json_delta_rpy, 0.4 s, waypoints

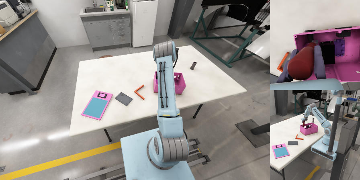R 679 -288 954, 37 -10 -92, -25 -97 1, 34. Base. Camera 14 165 1566, 61 -16 -78, -25 -97 0

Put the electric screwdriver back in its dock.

{"arm": {"position": {"x": 0.0, "y": 0.5, "z": 9.6}, "rotation": {"roll": 0.2, "pitch": -0.5, "yaw": -0.1}, "grip": 0.34}, "base": {"forward": 0.0, "left": -0.2, "turn_left": 0.0}}
